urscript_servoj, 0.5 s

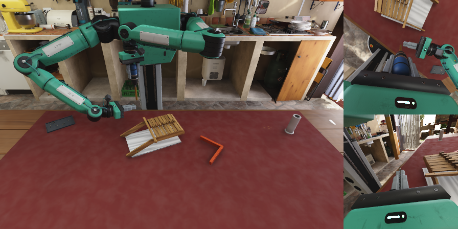R joints 50 66 -100 113 -20 49 -126, 315 -156 116, -29 94 -15, 96 29 0, 2. L joints 90 -4 -85 116 -88 95 137, 305 -131 304, 0 0 -100, 29 -96 0, 36. Torso joints 681. Base. Camera 1194 -165 700, -77 21 -60, 25 97 1
servoj([0.8781, 1.1500, -1.7385, 1.9748, -0.3465, 0.8557, -2.2038]) # right
rq_move(251) # right
servoj([1.5711, -0.0729, -1.4819, 2.0170, -1.5350, 1.6548, 2.3892]) # left
rq_move(172) # left
set_torso([0.681])
set_base([0.000, 0.000, 0.0000])

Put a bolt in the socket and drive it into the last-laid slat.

servoj([0.6730, 1.1538, -1.4903, 1.9763, -0.4679, 0.8894, -2.0971]) # right
rq_move(255) # right
servoj([1.5721, -0.0730, -1.4803, 2.0169, -1.5336, 1.6557, 2.3893]) # left
rq_move(255) # left
set_base([0.000, 0.000, 0.0004])
